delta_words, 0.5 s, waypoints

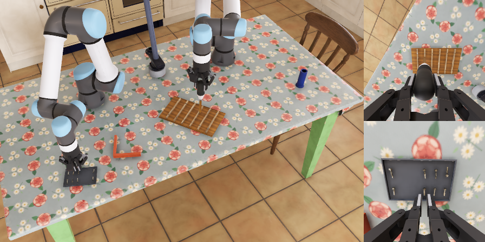R -501 1347 971, 0 100 -1, -99 0 -12, 10. L 73 1097 1241, 1 100 -1, -89 1 45, 36. Camera 2151, -1 73 68, 100 1 0

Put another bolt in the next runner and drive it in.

R down 18 near 1 L up 1 close 9
